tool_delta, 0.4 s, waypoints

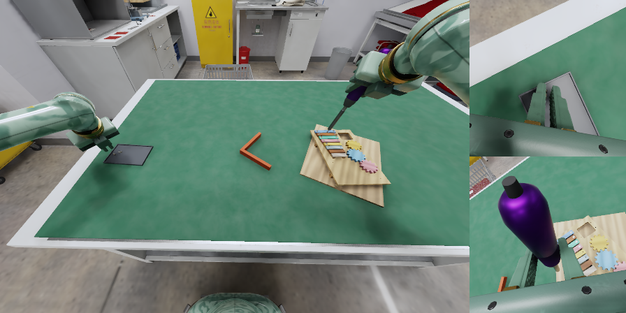R 335 208 412, 16 71 69, 93 13 -35, 31. L -464 411 395, -32 90 28, 67 0 75, 8. Base. Head 0 50. Camera 456, 0 76 65, 100 0 0

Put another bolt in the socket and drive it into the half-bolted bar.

R501554546499511480470 L500500499500500500501 B500500500
